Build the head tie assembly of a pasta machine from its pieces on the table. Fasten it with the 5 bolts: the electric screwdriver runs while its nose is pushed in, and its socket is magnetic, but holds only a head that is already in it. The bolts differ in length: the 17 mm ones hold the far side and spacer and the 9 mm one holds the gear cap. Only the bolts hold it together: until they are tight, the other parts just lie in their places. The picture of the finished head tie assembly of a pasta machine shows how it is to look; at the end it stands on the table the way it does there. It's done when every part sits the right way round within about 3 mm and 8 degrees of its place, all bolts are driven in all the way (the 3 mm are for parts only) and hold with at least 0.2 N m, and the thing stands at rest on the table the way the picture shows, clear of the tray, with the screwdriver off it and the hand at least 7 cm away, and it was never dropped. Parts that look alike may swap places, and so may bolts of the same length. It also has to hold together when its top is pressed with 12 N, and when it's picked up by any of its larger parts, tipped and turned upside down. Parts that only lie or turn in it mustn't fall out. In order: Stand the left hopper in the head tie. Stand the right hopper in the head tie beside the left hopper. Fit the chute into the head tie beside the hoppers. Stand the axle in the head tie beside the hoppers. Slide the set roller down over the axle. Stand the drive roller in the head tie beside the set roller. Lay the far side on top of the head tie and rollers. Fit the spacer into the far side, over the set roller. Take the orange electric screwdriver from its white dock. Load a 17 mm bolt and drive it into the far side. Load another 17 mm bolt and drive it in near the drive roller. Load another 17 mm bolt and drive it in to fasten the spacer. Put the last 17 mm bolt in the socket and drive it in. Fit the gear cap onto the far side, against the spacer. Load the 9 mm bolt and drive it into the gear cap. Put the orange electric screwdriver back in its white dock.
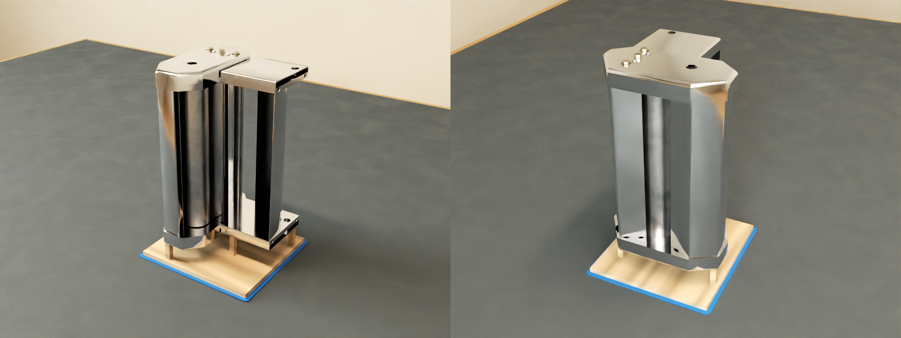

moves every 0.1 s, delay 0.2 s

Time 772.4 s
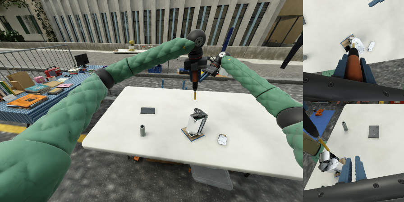C534 R589576427433572480472500596010e649573318 L569561390523597506591481463030e434549372

L537504470494475509500e551473492
L529504476496479508500e543478492
L520507482497485506500e533482493
R497498499 L511511489498491503500e521487494
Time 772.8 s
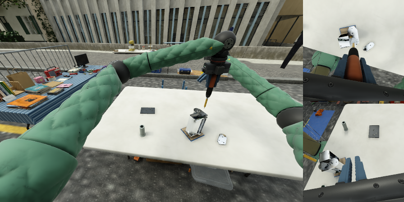C534 R589577427433571480472500596010e648573318 L586564378506600502600494501030e457538370

L505512495499495501500
L501509499
L500505499
L498504498
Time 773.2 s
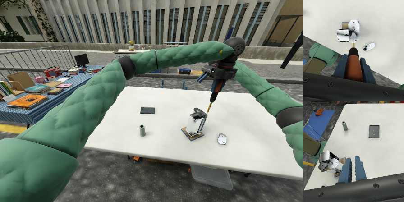C534 R589576427433572480472500596010e648573318 L591569374501600500599499514030e464532368

L498501498
hold
hold
hold
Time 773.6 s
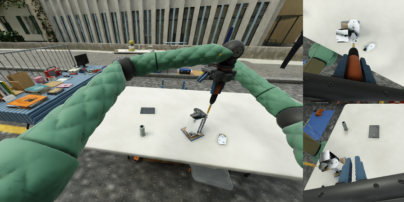C534 R589576427433572480472500596010e648573318 L591572374501600500599499514030e464534368

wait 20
L498498498
L497502498
L496506498
L495508498
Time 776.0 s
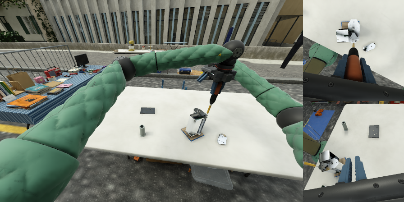C534 R589576427433572480472500596010e648573318 L591572374501600500599499514030e464534368

L494507498
L495504498
hold
hold
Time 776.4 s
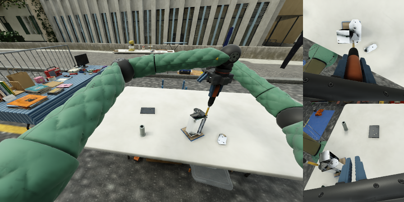C534 R589576427433572480472500596010e648573318 L589576374501600500599499514030e462536369

hold
L499497499
hold
hold
hold
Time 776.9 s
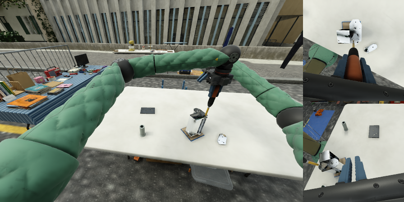C534 R589576427433572480472500596010e648573318 L589577374501600500599499514030e462536369

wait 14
L499498500
hold
hold
hold
hold
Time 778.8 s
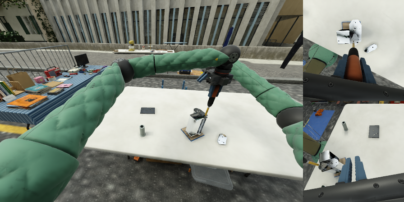C534 R589576427433572480472500596010e648573318 L589577374501600500599499514030e462536369

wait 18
L499498499
hold
L499499499
L498500499
hold
L498499499
L498499499
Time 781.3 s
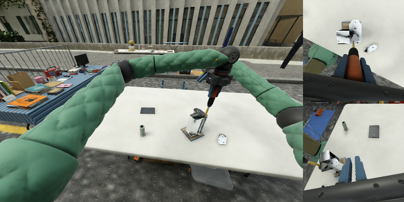C534 R589576427433572480472500596010e648573318 L589578374501600500599499514030e462537369

L499500499
L499500499501500501500
L499500499
hold
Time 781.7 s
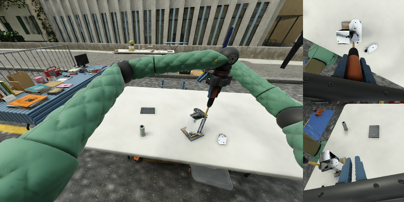C534 R589576427433572480472500596010e648573318 L589579374501600500599499514030e462537369

hold
hold
hold
hold
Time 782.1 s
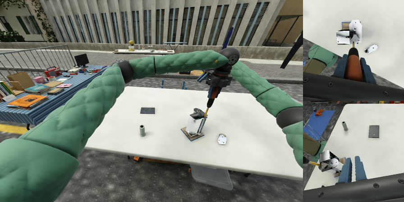C534 R589576427433572480472500596010e648573318 L589579374500600500599500514030e462537369

hold
hold
hold
L498498499
L498500499
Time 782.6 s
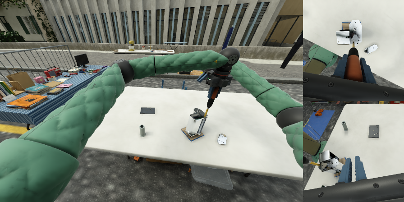C534 R589576427433572480472500596010e648573318 L589579374500600500599500514030e462537369

L499502499
L499503499
L499503499
L498503499
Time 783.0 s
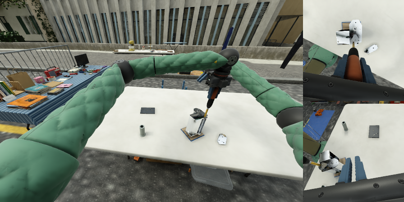C534 R589576427433572480472500596010e648573318 L589580374501600500599499514030e462538369

L498502499
hold
L498502500
hold
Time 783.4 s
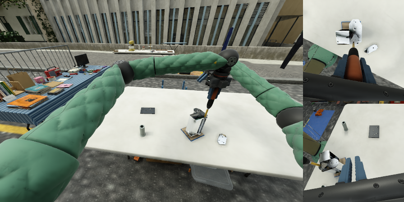C534 R589576427433572480472500596010e648573318 L589580374501600500599499514030e462538370

L498502499
hold
L498502499
hold
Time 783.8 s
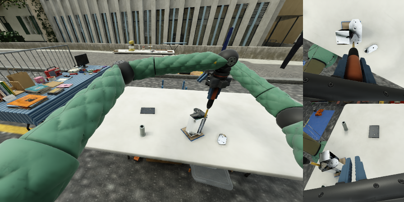C534 R589576427433572480472500596010e648573318 L589581374501600500599499514030e462538370

hold
L498502500
L498503500
hold
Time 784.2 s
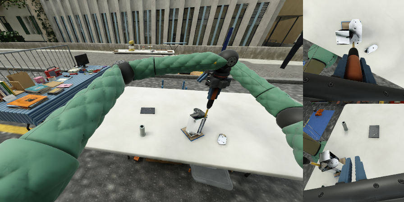C534 R589576427433572480472500596010e648573318 L589581374501600500599499514030e462539370

L498502499
hold
hold
hold
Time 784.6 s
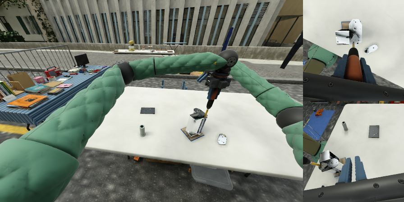C534 R589576427433572480472500596010e648573318 L589581374501600500599499514030e462539370

hold
L498503499
hold
hold
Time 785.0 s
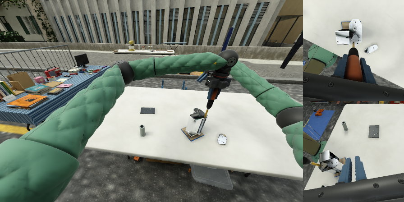C534 R589576427433572480472500596010e648573318 L589581374501600500599499514030e462539370

hold
hold
hold
hold
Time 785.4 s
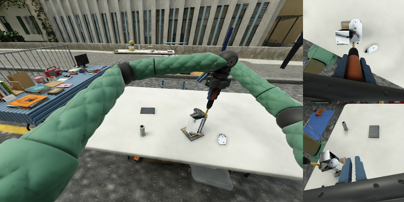C534 R589576427433572480472500596010e648573318 L589581374501600500599499514030e462539370

hold
L498503500
hold
L498502499
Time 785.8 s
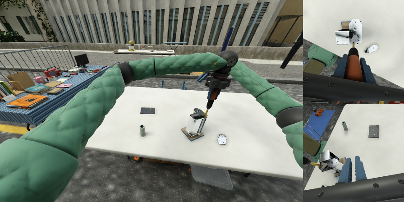C534 R589576427433572480472500596010e648573318 L589581374501600500599499514030e462539370

hold
hold
hold
L498503500
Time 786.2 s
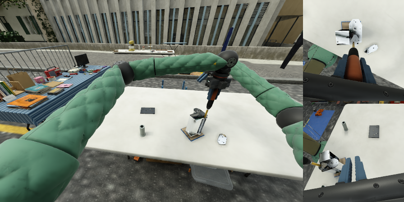C534 R589576427433572480472500596010e648573318 L589582374501600500599499514030e462539370

hold
L498502499
hold
hold
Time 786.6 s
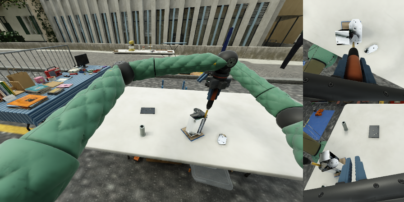C534 R589576427433572480472500596010e648573318 L589582374501600499599499514030e462539370

L498503499
hold
hold
hold
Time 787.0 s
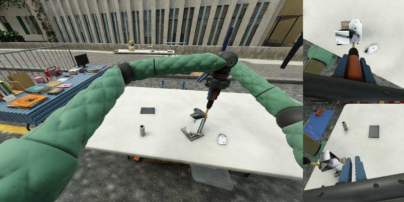C534 R589576427433572480472500596010e648573318 L589582374501600500599499514030e462539370

hold
hold
hold
hold
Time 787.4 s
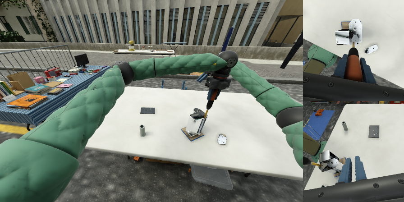C534 R589576427433572480472500596010e648573318 L589582374501600500599499514030e462539370

L498502500
hold
hold
L498503499e504490498
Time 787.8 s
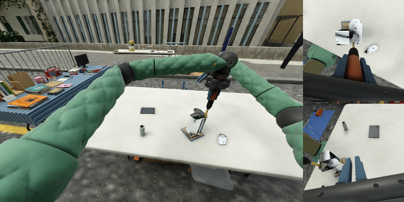C534 R589576427433572480472500596010e648573318 L589582374501600500599499514030e462539370

hold
hold
L498502499
L498499500
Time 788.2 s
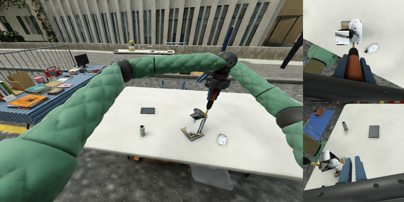C534 R589577427433572480472500596010e648573318 L589583374501600499599499514030e462536369

L498497500
L498495500
L498495499
hold
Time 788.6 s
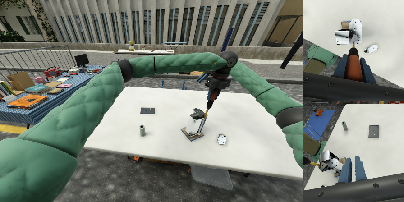C534 R589577427433572480472500596010e648573318 L589582374501600499599499514030e462535369

hold
hold
hold
hold
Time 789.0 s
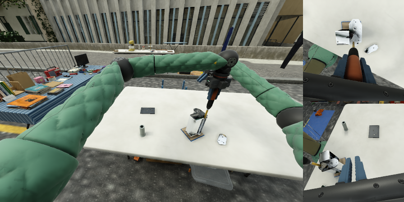C534 R589577427433572480472500596010e648573318 L589581374501600499599499514030e462535369

L499498499
hold
hold
hold
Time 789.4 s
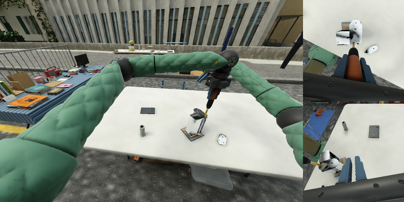C534 R589577427433572480472500596010e648573318 L589581374500600500599500514030e462534369

hold
hold
hold
hold
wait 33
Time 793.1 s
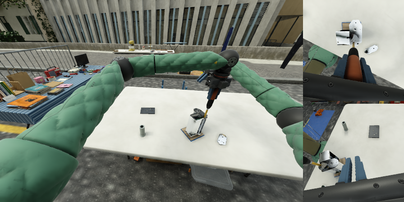C534 R589577427433572480472500596010e648573318 L589581374500600500599500514030e462534369

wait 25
L498488499
L498474499
L493468501500503498500
L487468504501507496500
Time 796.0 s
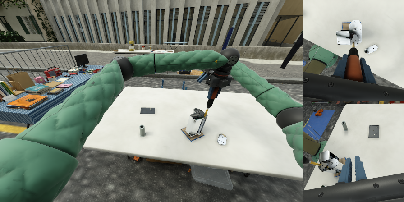C534 R589577427433572480472500596010e648573318 L589578374500600500599500514030e462533368

L477474513502513494500
L469481521504518492500
L464486525505522491500
L462486527507524491500
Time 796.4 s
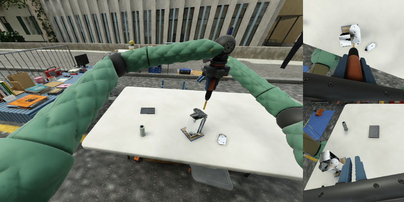C534 R589577427433572480472500596010e648573318 L582567379507600502600493499030e454529369

L462486527508524490500
L462487527509524490500
L461488527510524491500
L460488527511524492500
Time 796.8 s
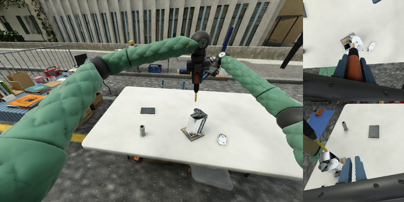C534 R589577427433572480472500596010e648573318 L566561391524597508591481462030e433533371

R494503500499502498500 L459488526513524492500
R486510502497505496500 L459486525514524491500
R476517504494508493500 L460485526514523492500
R468524505493511489500 L460485526515522492500
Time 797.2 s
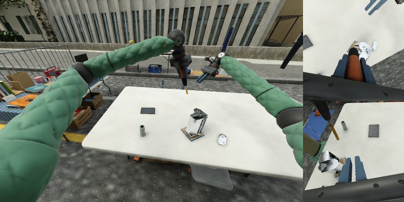C534 R588578427434573481474502597010e648573318 L549557403540591513567481428030e411540369

R463528506493513488500 L459488525515521493500e464519489
R462530506492515488500e479502517 L456490523515519494500
R463530506493515487500 L454491517512513495500
R463527506494515487500 L451494508507507497500
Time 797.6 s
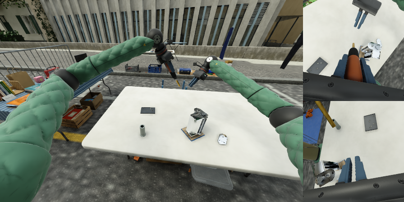C534 R574589430443580483493516598010e645574321 L531551415554582517538494408030e392546364

R462530507494516488500 L449498503
R462527509495516488500 L450499502
R462531509495517488500 L449498501
R461532509496517488500 L448497500
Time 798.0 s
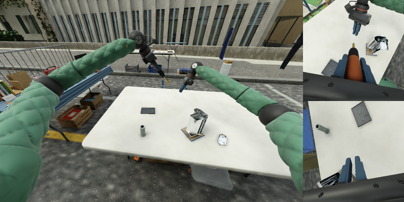C534 R558603434455588486520525595010e638574327 L510551419559579519529502404030e375552357

R462530507497517489500 L450496499
R463528507498518489500 L449495497
R464529507498518489500 L450495496
R462530507498518489500 L452496498
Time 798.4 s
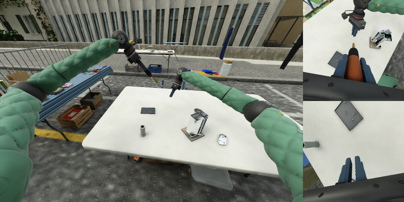C534 R541618438469594490549525584010e627575334 L487551420559579519529501404030e360555347

R462532507499518489500 L462498499e483503485
R464532509500518489500 L475499499
R465531510501518490500 L489498498
R464531509501518490500 L498497498
